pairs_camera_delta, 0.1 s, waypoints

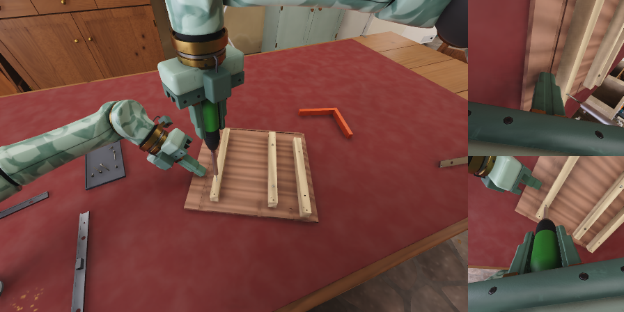R -42 -53 359, 0 65 76, 79 -46 39, 30. L -87 38 523, 69 55 48, 71 -35 -61, 0. Base. Head -8 50. Camera 1208, 0 -64 -77

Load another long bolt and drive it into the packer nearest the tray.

R: position x=+0 y=+0 z=-1 rotation rx=+0.2 ry=-0.4 rz=-0.2 grip=-10 | L: position x=+0 y=+3 z=+3 rotation rx=-0.1 ry=-0.2 rz=+0.6 | base forward=+0 left=+0 turn_left=+0.0 | head pan=+0.1 tilt=+0.0
